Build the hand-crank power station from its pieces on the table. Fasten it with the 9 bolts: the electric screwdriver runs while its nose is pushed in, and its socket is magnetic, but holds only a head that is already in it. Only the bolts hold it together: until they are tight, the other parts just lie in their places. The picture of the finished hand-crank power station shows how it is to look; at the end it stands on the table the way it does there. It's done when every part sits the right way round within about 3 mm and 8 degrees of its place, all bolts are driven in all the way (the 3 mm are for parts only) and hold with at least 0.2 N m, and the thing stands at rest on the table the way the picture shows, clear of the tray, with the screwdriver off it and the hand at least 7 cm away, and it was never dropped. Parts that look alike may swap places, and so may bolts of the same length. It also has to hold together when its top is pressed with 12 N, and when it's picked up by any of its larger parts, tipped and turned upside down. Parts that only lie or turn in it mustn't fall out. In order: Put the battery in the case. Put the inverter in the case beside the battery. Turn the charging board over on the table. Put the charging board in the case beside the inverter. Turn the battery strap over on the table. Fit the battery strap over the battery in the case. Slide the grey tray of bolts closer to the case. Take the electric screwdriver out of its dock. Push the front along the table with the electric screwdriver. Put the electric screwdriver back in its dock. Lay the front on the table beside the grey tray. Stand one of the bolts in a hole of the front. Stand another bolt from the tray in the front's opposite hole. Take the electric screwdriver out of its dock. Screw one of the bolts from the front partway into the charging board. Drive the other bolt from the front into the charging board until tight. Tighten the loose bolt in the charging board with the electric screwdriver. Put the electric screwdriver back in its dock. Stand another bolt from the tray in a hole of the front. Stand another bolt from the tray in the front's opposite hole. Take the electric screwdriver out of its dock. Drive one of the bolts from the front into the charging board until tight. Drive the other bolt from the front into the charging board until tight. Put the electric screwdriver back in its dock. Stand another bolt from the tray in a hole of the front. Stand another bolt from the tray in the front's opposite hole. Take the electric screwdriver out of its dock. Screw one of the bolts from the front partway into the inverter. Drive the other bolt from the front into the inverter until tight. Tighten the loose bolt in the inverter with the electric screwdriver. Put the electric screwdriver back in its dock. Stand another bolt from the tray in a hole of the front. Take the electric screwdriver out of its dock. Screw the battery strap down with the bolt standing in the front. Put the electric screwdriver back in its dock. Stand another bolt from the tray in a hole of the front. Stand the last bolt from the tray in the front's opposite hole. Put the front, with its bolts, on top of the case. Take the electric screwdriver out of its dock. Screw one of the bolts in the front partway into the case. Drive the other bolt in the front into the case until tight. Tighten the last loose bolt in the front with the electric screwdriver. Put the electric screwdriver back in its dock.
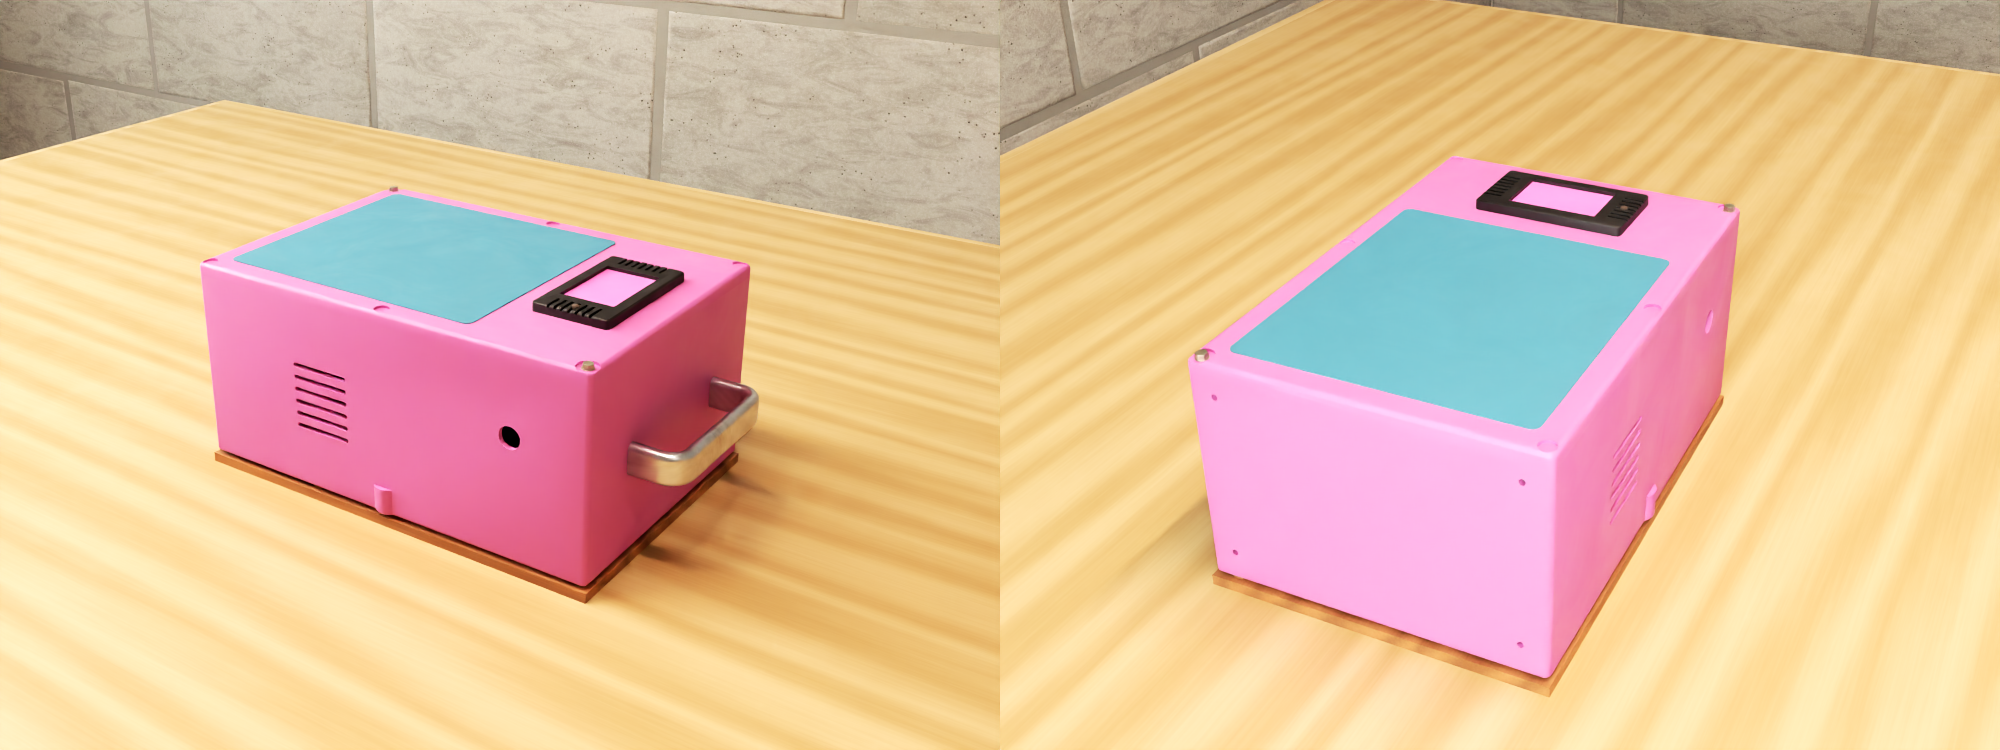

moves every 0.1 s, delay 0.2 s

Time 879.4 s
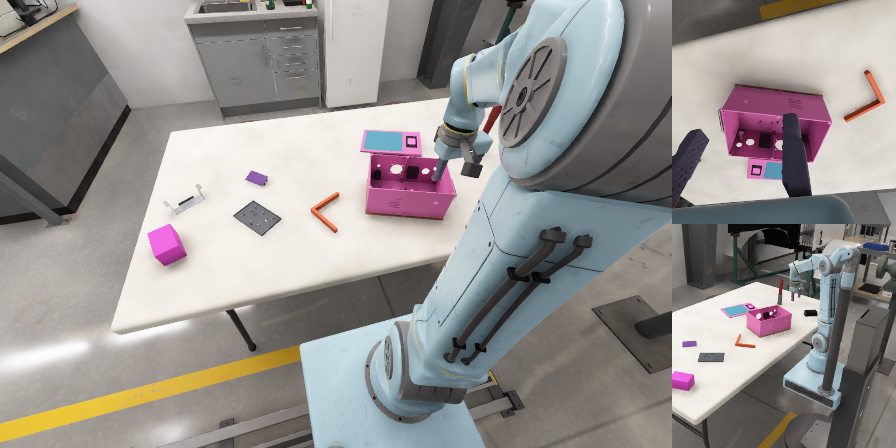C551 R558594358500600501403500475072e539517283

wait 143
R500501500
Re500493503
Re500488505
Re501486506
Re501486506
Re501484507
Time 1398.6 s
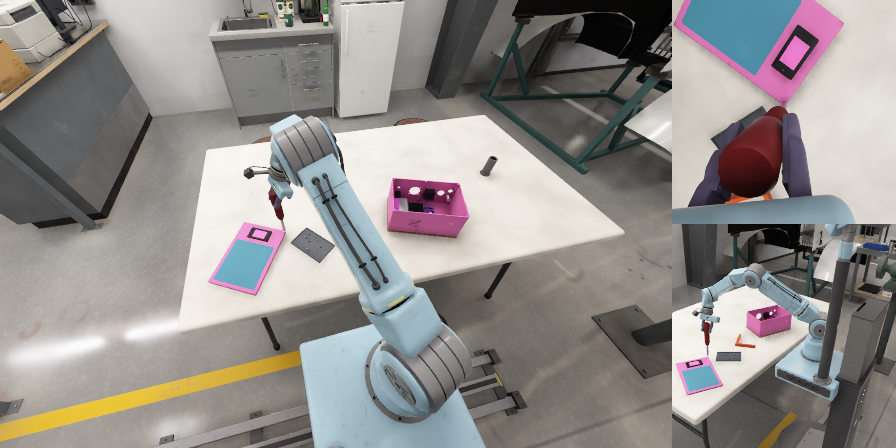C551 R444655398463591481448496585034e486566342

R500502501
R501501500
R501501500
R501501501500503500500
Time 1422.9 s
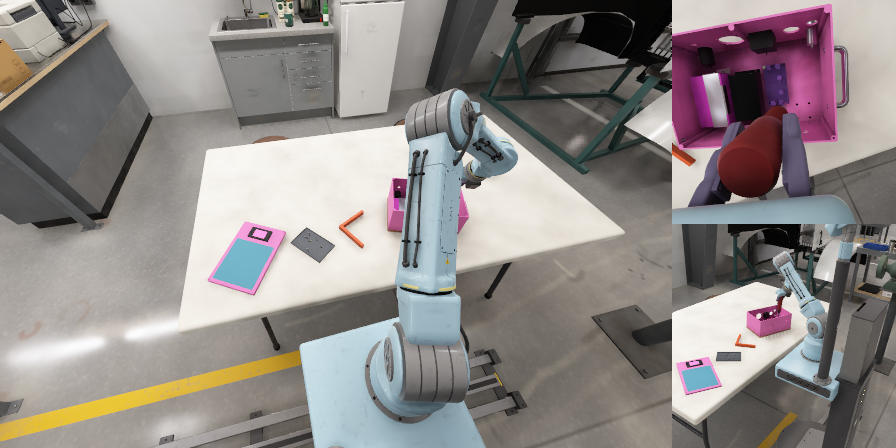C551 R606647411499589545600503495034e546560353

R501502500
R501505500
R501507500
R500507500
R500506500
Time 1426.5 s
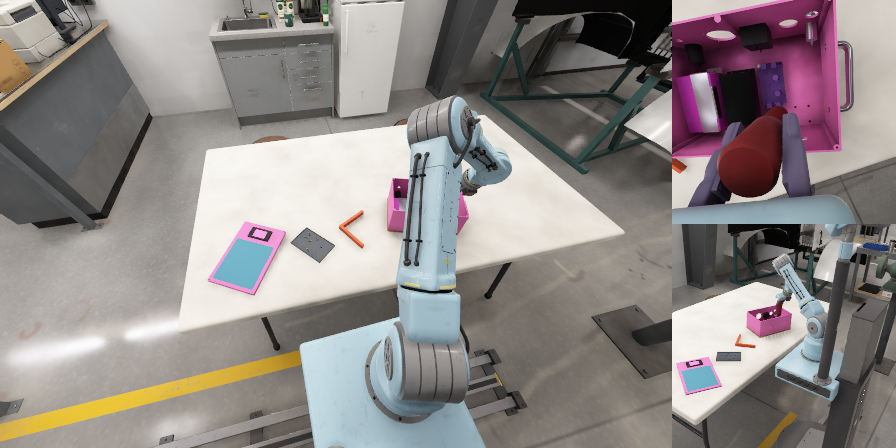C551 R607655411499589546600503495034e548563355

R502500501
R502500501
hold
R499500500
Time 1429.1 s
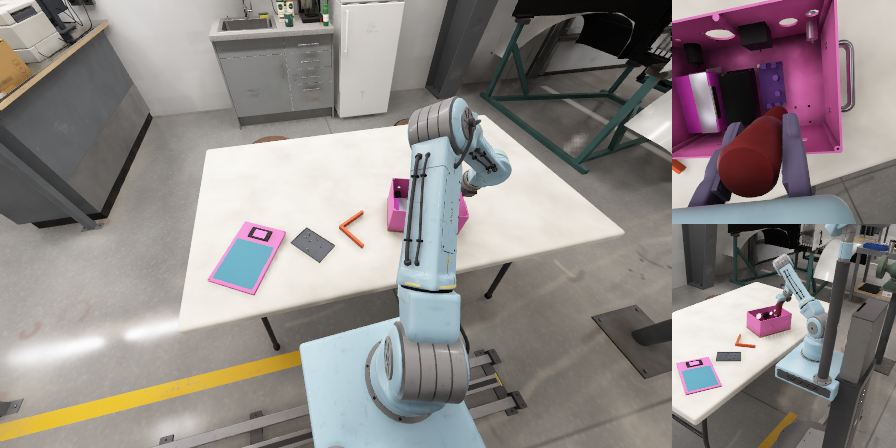C551 R607656411499589546600504495034e549564356

R500504500
hold
hold
hold
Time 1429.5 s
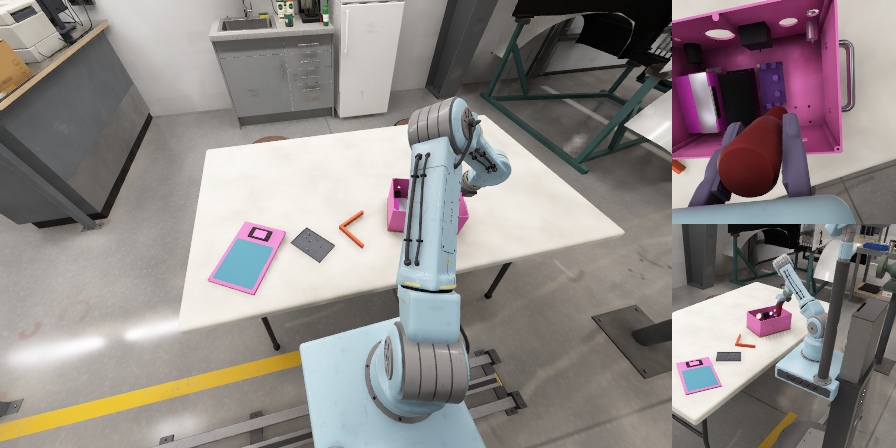C551 R607656411499589546600504495034e549564356

R500504500
hold
hold
R500504500
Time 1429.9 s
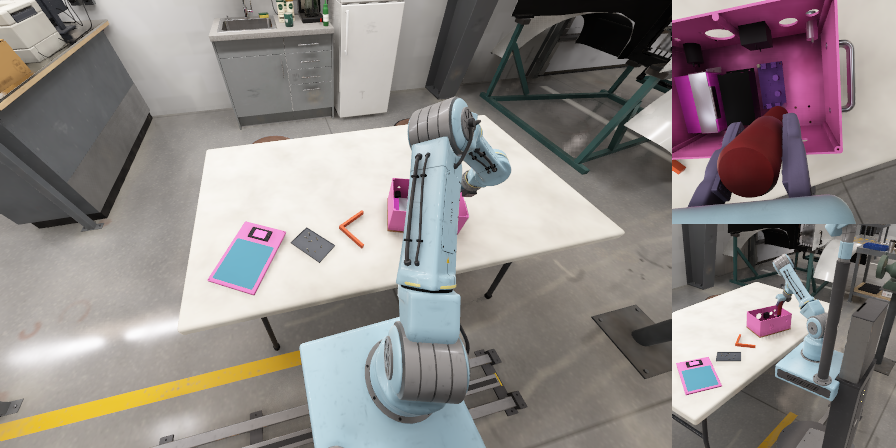C551 R607656411499589546600504495034e549564356

hold
hold
R500504500
R500505500
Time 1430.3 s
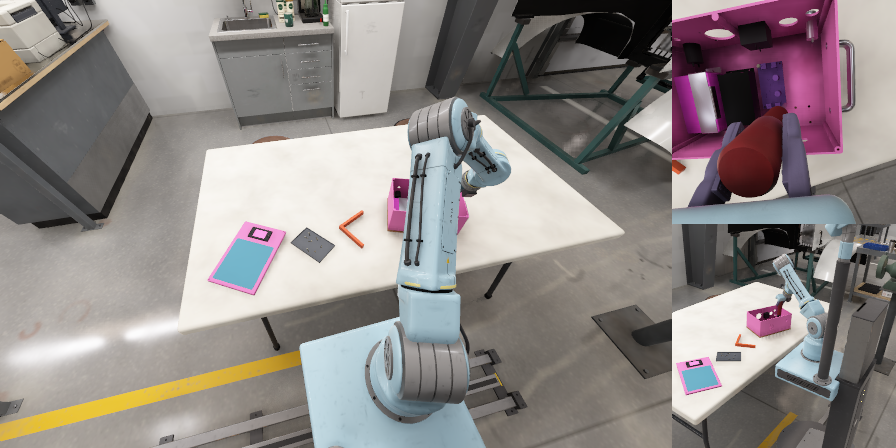C551 R607656411499589546600504495034e549564356

hold
hold
hold
hold
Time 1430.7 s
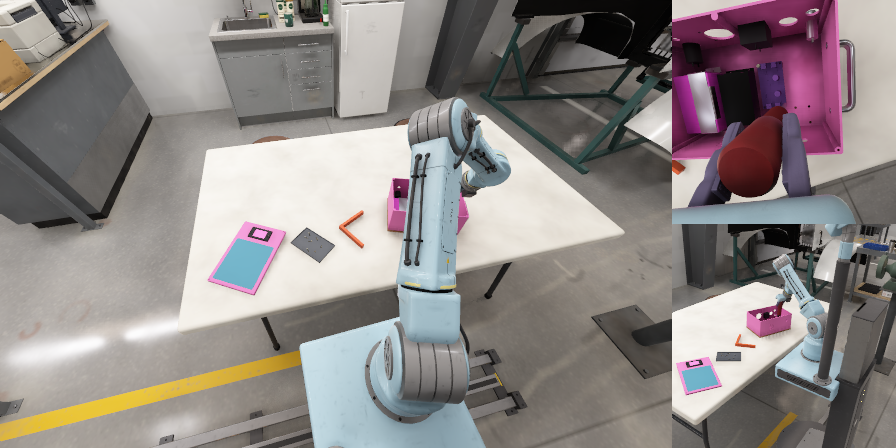C551 R607657411499589546600504495034e549565356

hold
hold
R501504500
hold
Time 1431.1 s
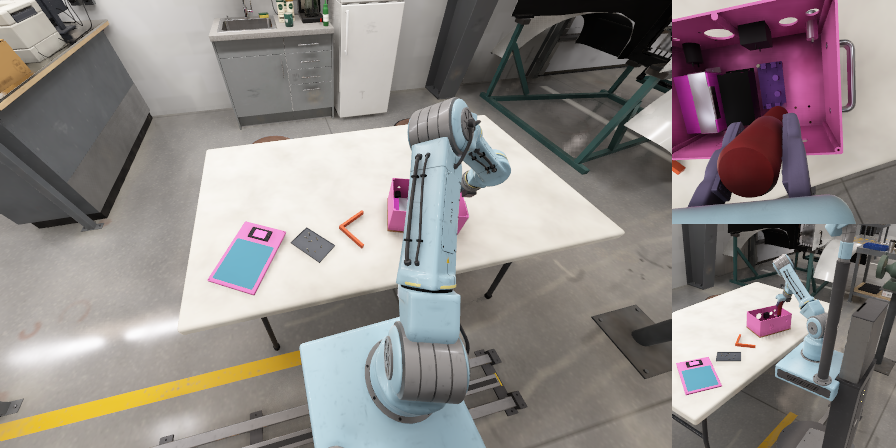C551 R607657411499589546600504495034e549565356

R500504500
hold
hold
R500504500
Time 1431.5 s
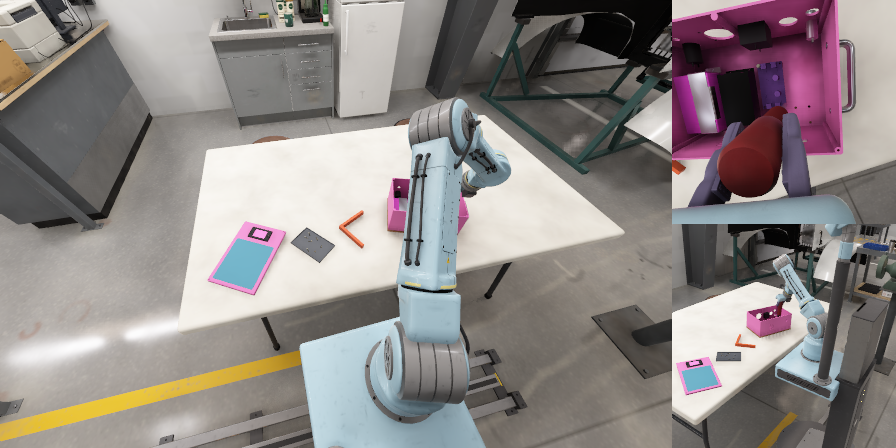C551 R607657411499589546600504495034e549565356

R500505500
hold
hold
R500504499
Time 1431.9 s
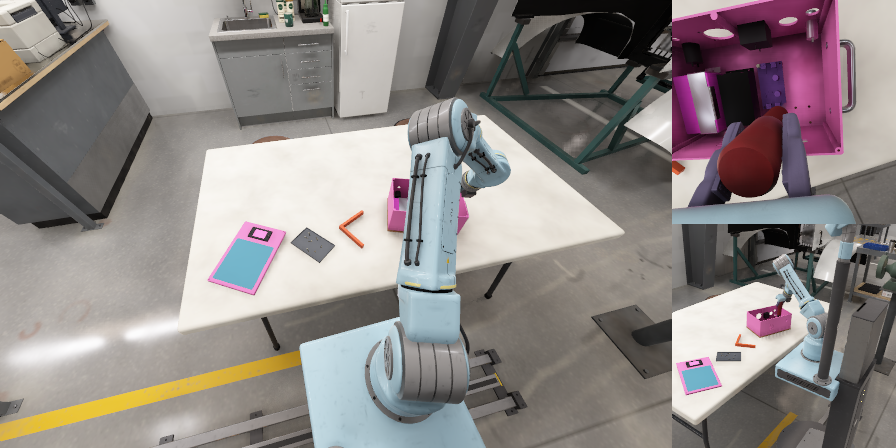C551 R607657411499589546600504495034e549565356

hold
R500505500
hold
hold
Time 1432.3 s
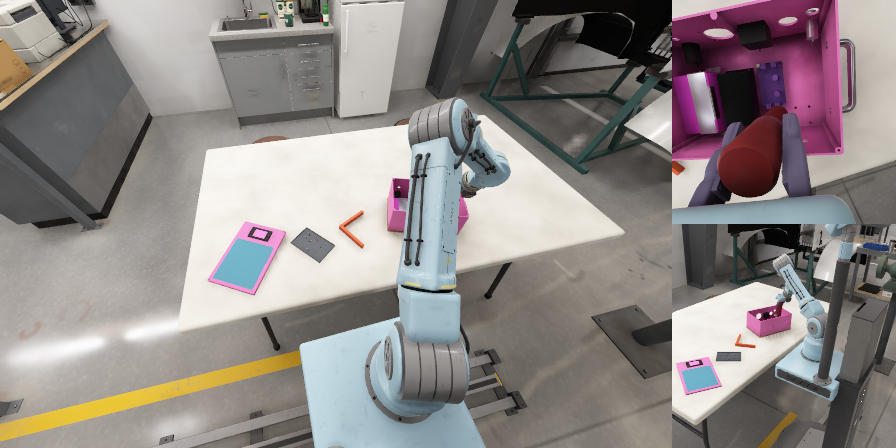C551 R607657411499589546600504495034e549565356

hold
hold
hold
hold
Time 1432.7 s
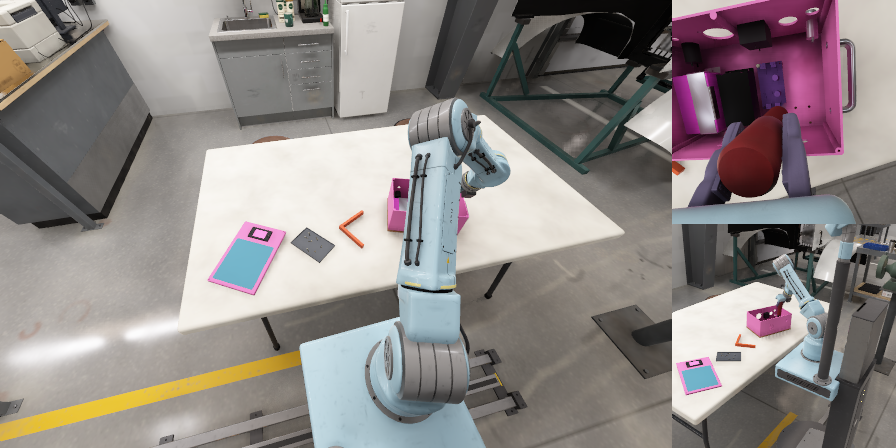C551 R607657411499589546600504495034e549565356

hold
hold
hold
hold
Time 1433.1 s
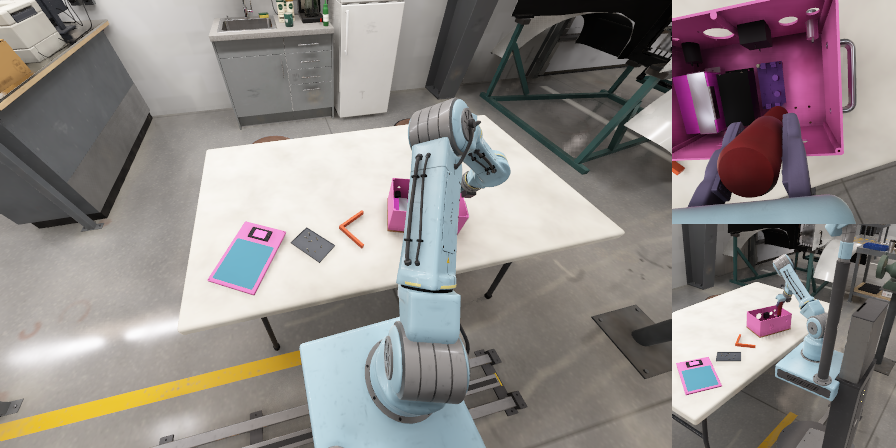C551 R607657411499589546600504495034e549565356

hold
hold
hold
hold
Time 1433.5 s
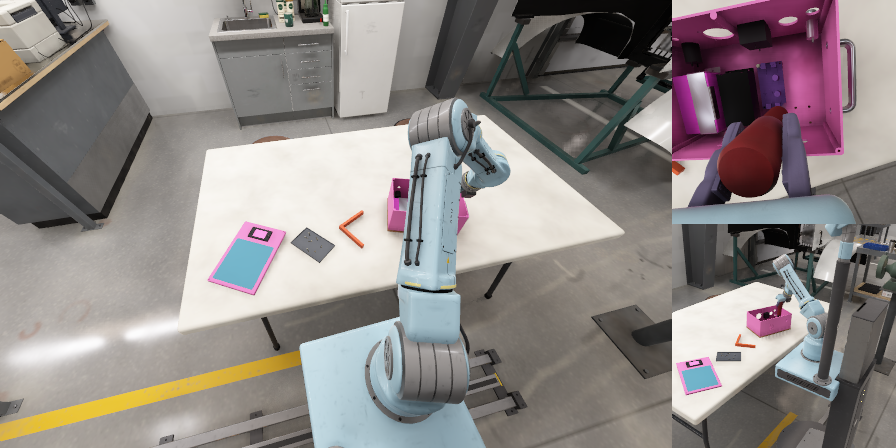C551 R607657411499589546600504495034e549565356

hold
R501503500
R501501500
R501499500
R500498500
R500498500
R500498499
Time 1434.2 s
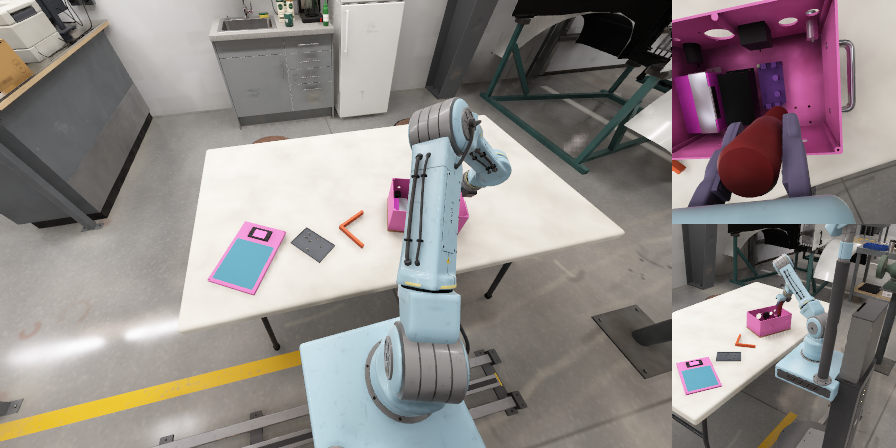C551 R607656411498589546600504495034e549564356

R501497499
R501496499
R501495499
R501495499
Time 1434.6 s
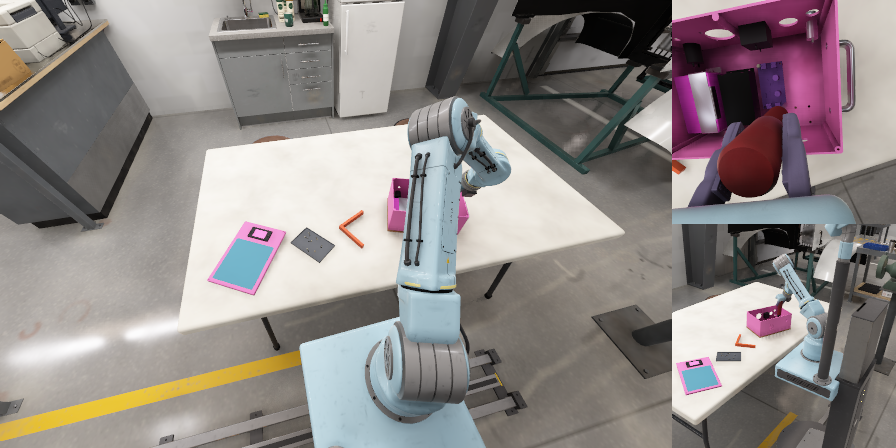C551 R607656411499589545600504495034e548564355

R500495500
R500495500
R500495500
hold
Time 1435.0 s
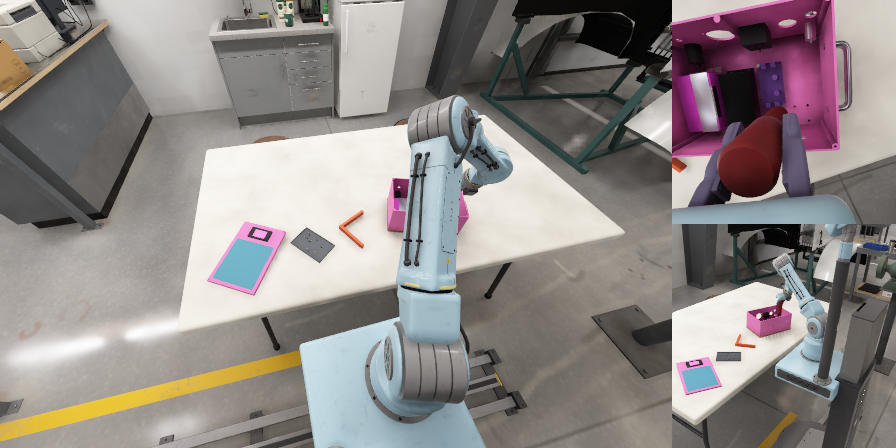C551 R607654411499589545600503495034e548563355

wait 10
R500499499
hold
hold
hold
hold
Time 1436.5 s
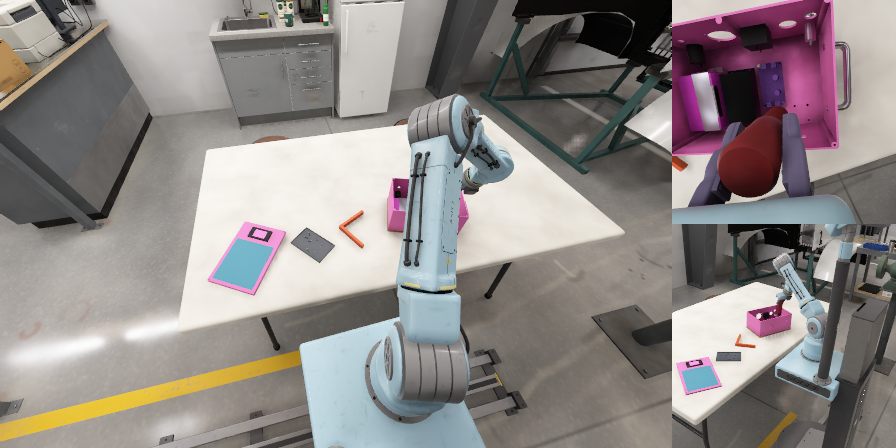C551 R607653410499589545600503495034e548563355

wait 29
R500496500
R500487500
R500478500
R499472499
R499470500
R500471500
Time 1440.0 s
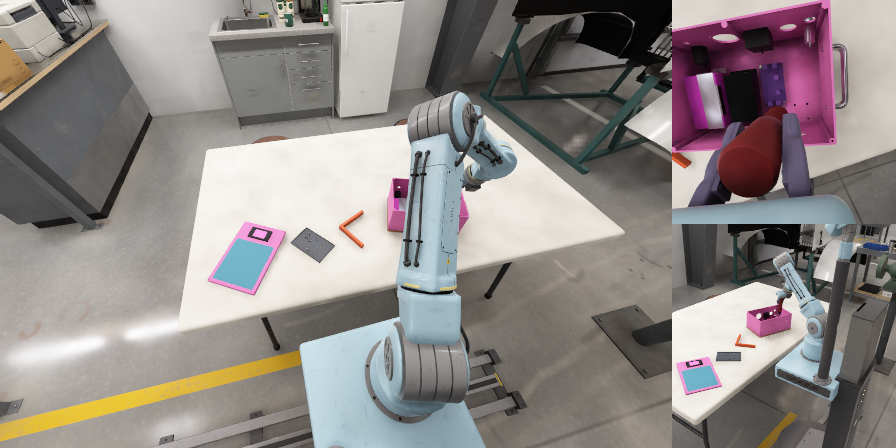C551 R607647410499589545600503495034e547559352

R500472500
R500472500
R498473502
R495485509500500499500
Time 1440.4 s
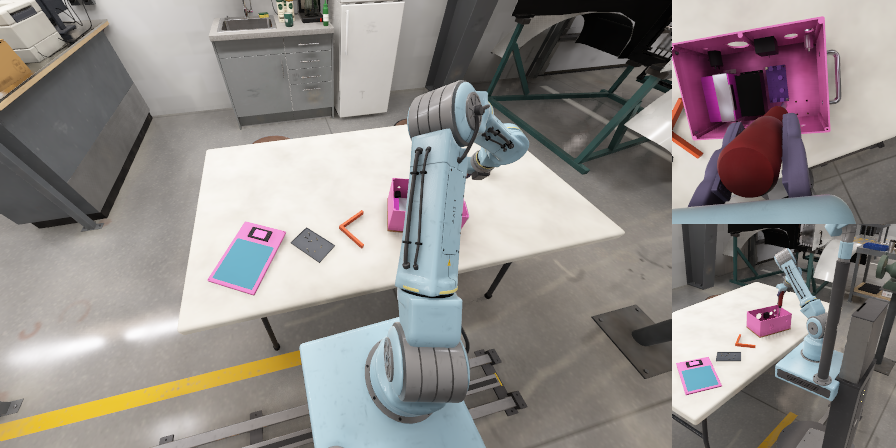C551 R607633410499589545600503495034e545553348

R490501517500500498500
R486520525500500497500
R484532529500500497500
R483537532500500497500
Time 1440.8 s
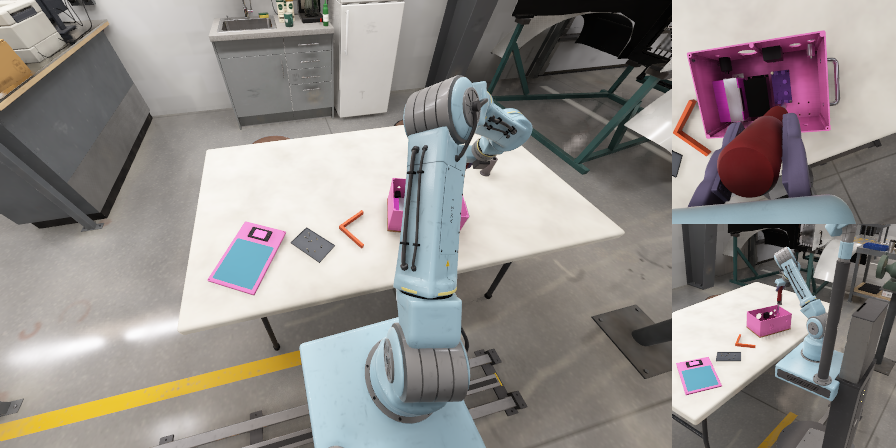C551 R604631416501589545600501495034e541556351

R484533529500500497500
R487526522500500498500e489526516
R491519515500500499500
R496515508500499499500
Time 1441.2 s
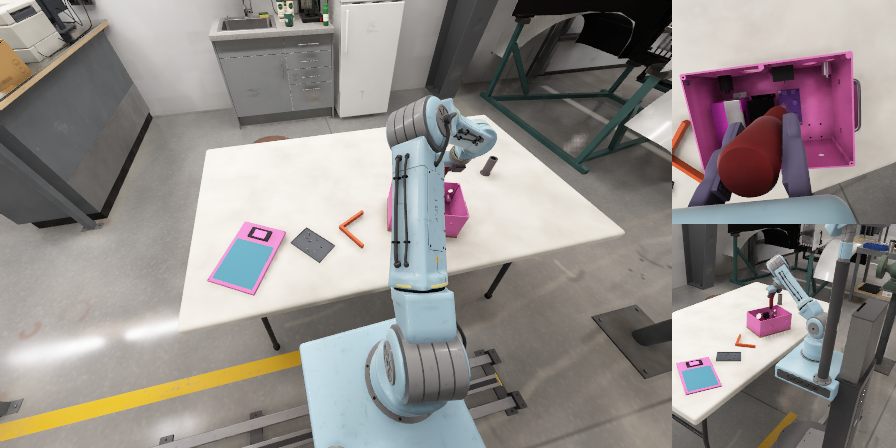C551 R597646428505589545600497495034e537569359

R499511504
R500505502500500500500
hold
hold
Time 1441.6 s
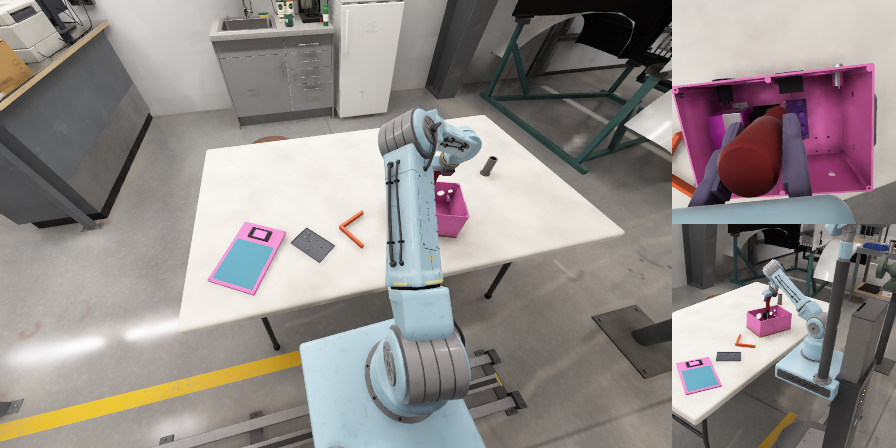C551 R596653432506589545600495496034e536573361

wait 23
R500500500
R500501500
R500502500
R500502500
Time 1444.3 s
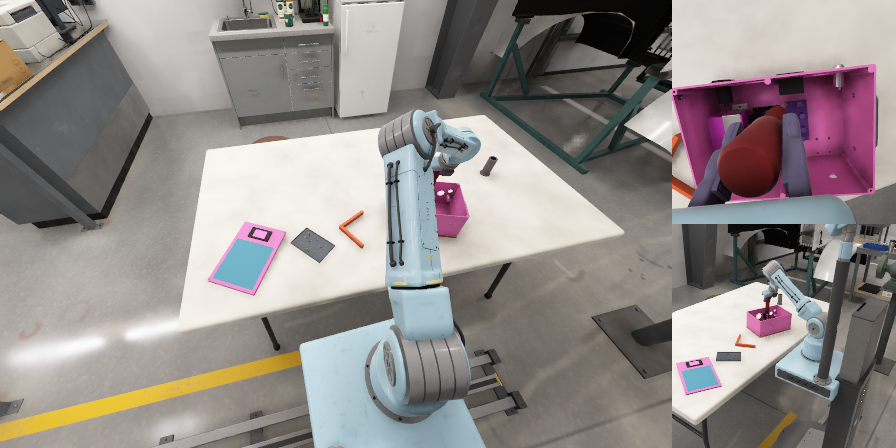C551 R596653432506589544600496496034e536573362

R500502500
R500502500
R500502499
R500502499
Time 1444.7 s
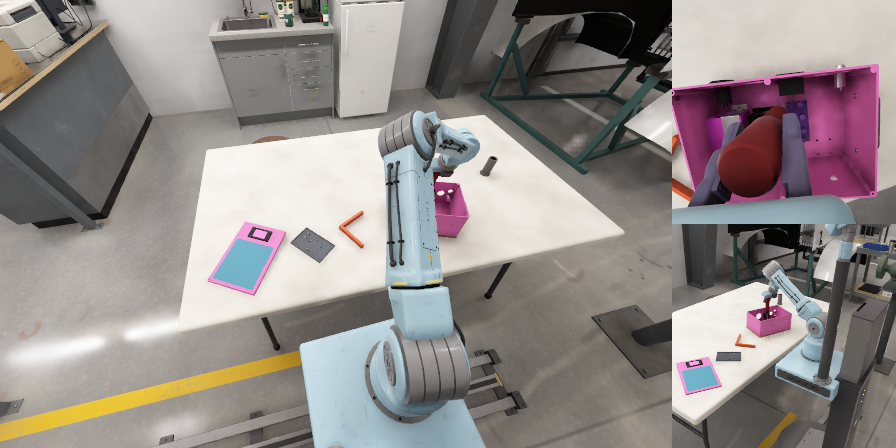C551 R596654432506589544600496496034e537574362

hold
R501501500
R501502500
hold
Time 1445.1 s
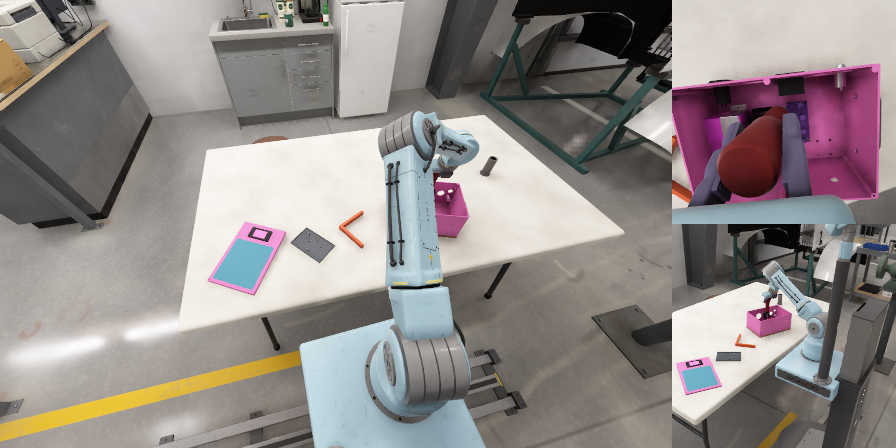C551 R596655432506589545600496496034e537574362

R499500501
hold
R498501500
R500501499
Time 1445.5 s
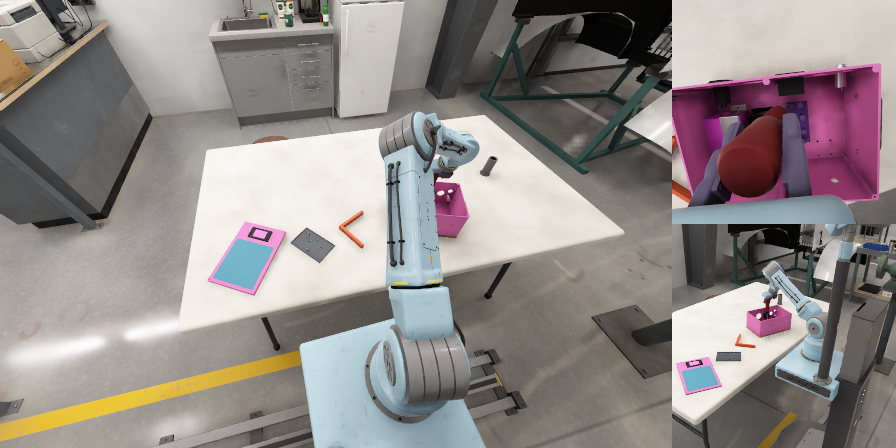C551 R596655432506589544600496495034e537575362

R501502499
R501504500
R500505500
hold
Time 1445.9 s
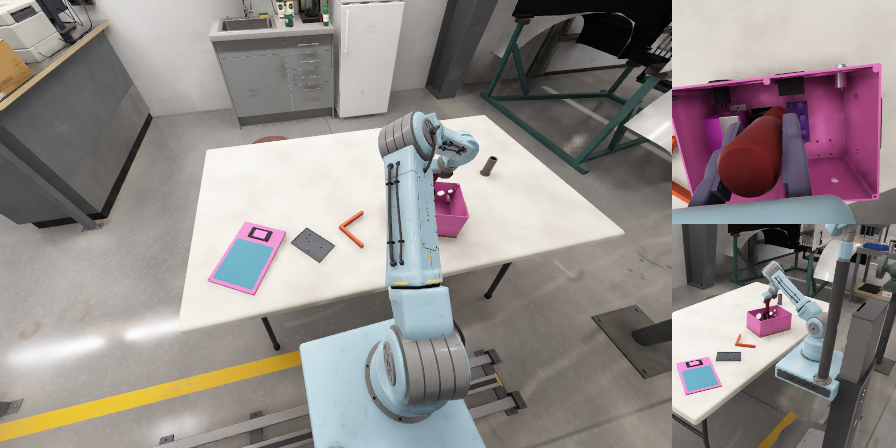C551 R596656432506589545600496496034e537574362

R500504500
hold
R500504501
R500504501
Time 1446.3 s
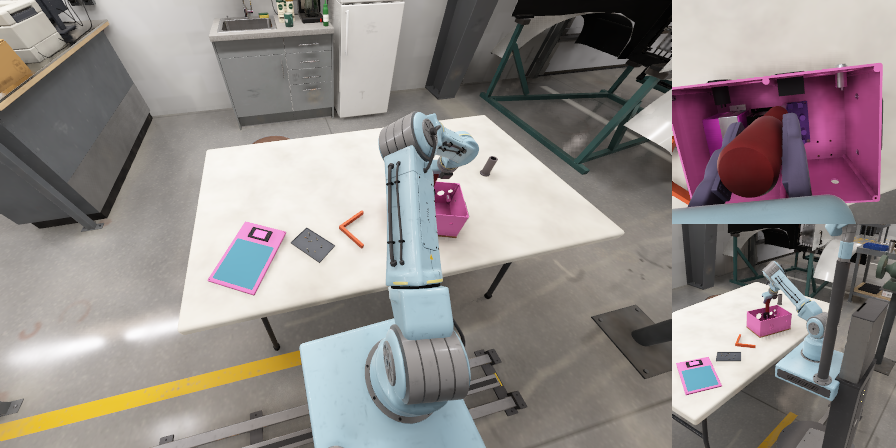C551 R596656432506589545600496496034e537575362

R500504500
hold
hold
hold
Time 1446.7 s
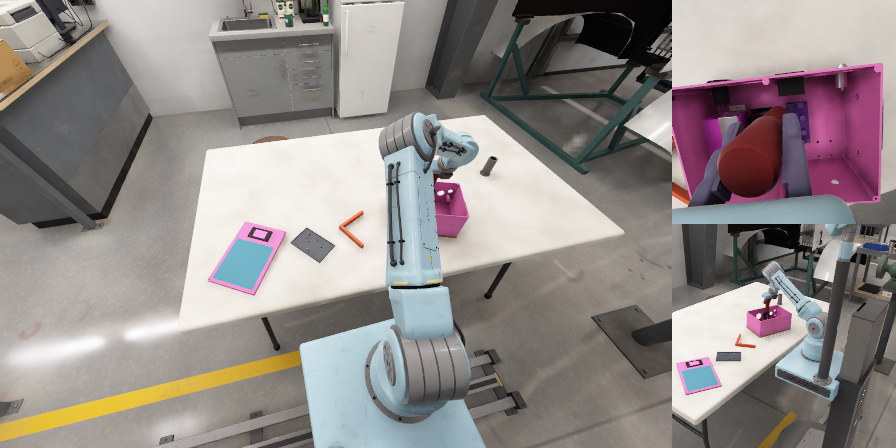C551 R596656432506589545600496496034e537575362

hold
hold
R500504500
hold
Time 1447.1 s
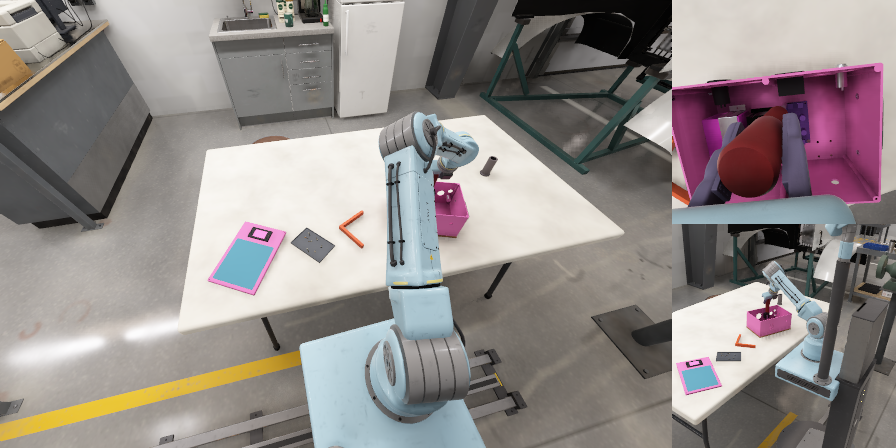C551 R596656432506589545600496496034e537575362

hold
hold
hold
R500504500
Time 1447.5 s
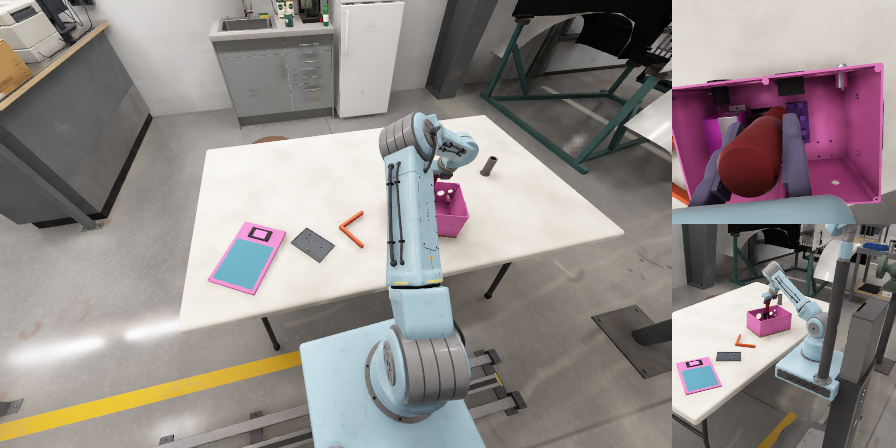C551 R596656432506589545600496496034e537575362

hold
hold
R500504501
hold
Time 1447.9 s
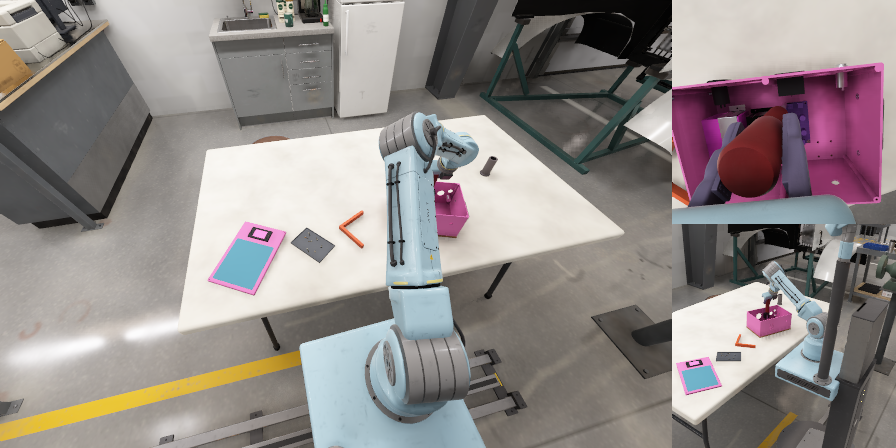C551 R596657432506589545600496496034e537575362

R500504500
hold
R500504500
hold
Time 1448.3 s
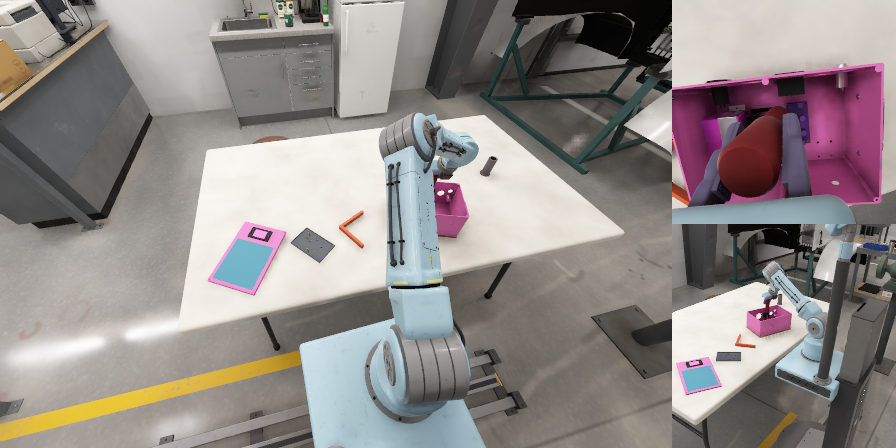C551 R596657432506589545600496496034e537575363

R500504500
hold
R500505500
hold
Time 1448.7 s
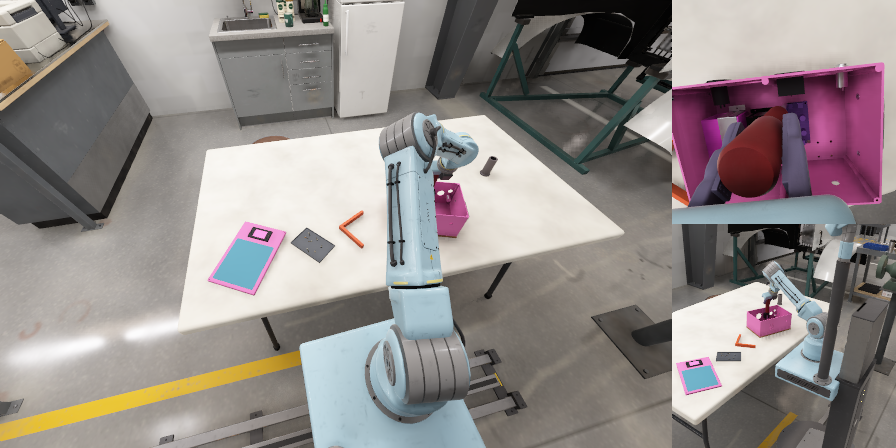C551 R596657432506589545600496496034e537575363

hold
hold
hold
hold
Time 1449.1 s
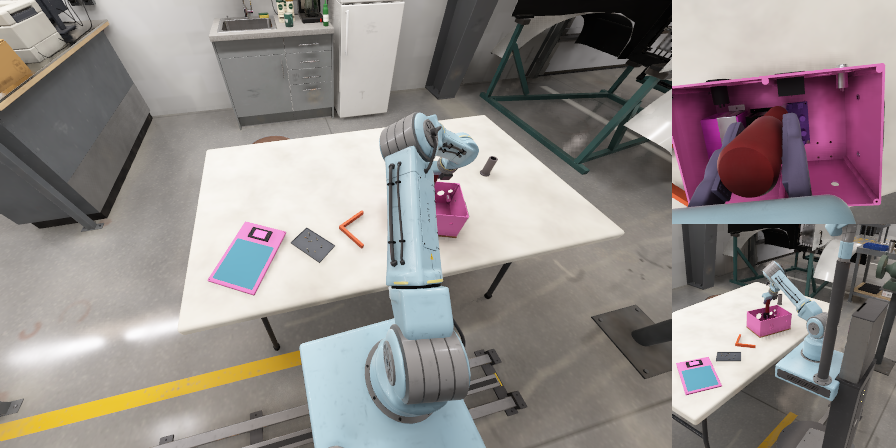C551 R596657432505589545600496496034e537575363

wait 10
R500503500
R499501500
R499499500
R500498500
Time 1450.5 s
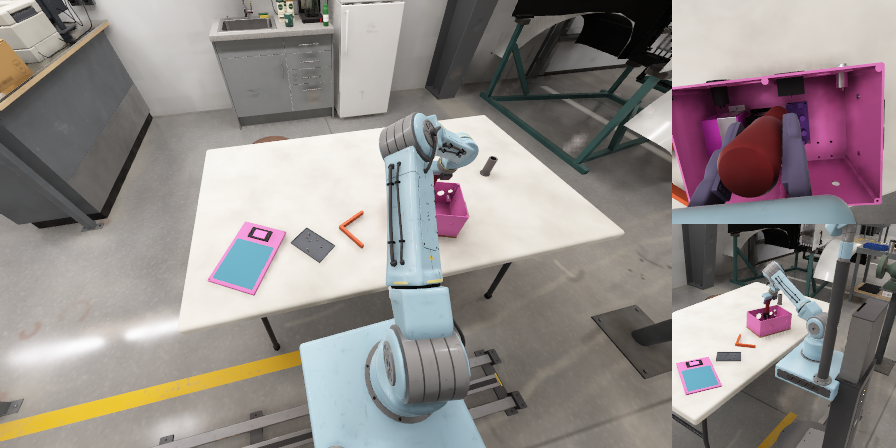C551 R596657432506589545600496496034e537575362

R500498500
R500498500
R500496500
R500495500
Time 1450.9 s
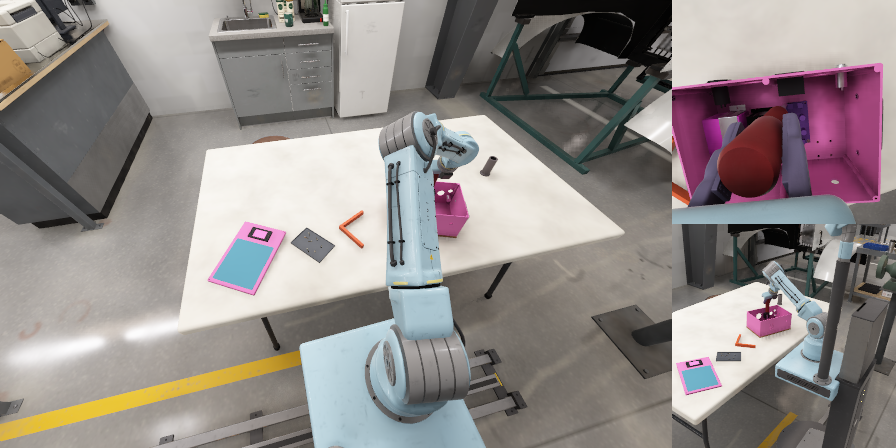C551 R596656432506589545600496496034e537574362

R500494499
R500495499
R500496500
R499495500
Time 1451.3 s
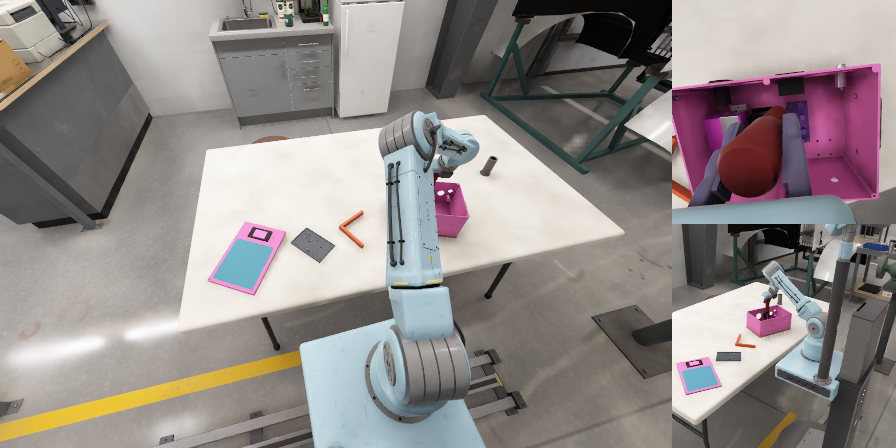C551 R596655432506589545600496496034e537574362

R499495500
hold
hold
hold
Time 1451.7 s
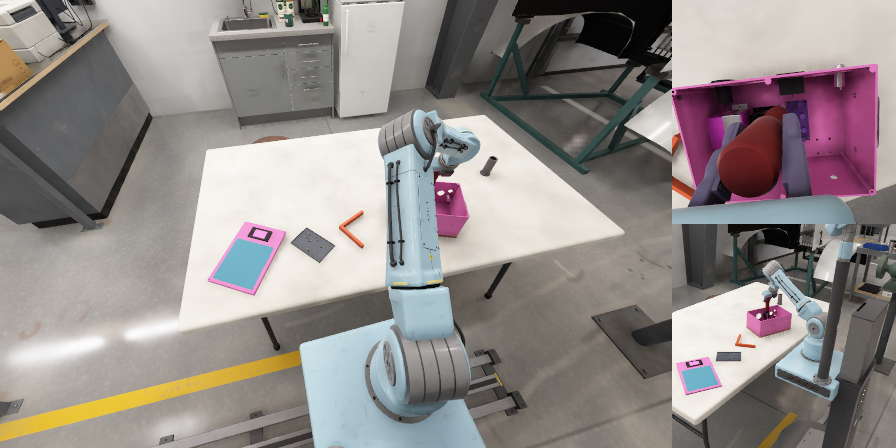C551 R596653432506589545600496496034e536573361

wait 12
R500498499
R499491499
R499481499
R499475499
R499473500
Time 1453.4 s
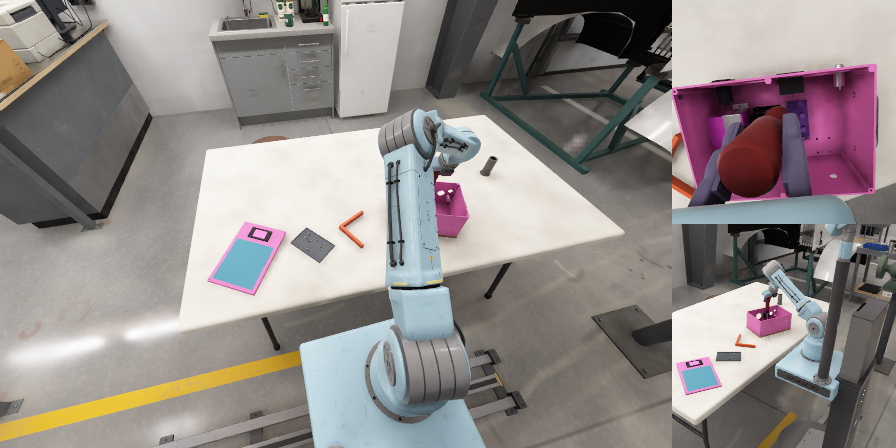C551 R595651432506589544600495496034e536571360

R500473500
R501472501
R502472500
R501473500
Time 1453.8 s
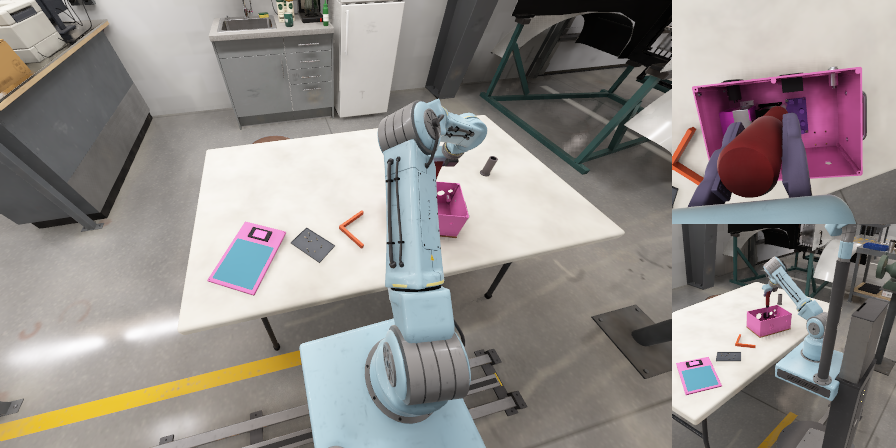C551 R595639432506589544600496496034e535566358

R499474501
R495475504499499500500
R485481512497497501500
R473490519496495502500
